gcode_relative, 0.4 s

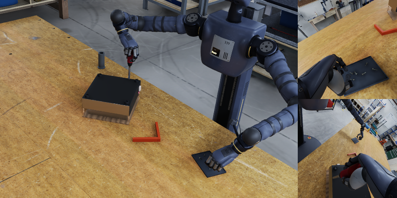R 458 -331 244, 1 -4 -100, 7 100 -4, 20, tips 15 27 124, 24 62 125, 6 63 125, -10 43 56, -22 42 51. L 604 328 30, -11 -26 -96, -92 39 0, 3, tips 18 -34 106, 18 -60 108, 6 -43 74, -10 -40 66, -21 -39 60. Base. Camera 1741 876 1152, -64 -53 -55, -67 74 6

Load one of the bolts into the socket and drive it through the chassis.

T1 G91 G1 X-0.2 Y-0.1 Z5.0 A0.0 B0.0 C0.0 S5.2
T2 G91 G1 X0.0 Y0.0 Z0.0 A0.0 B0.0 C0.0 S3.0
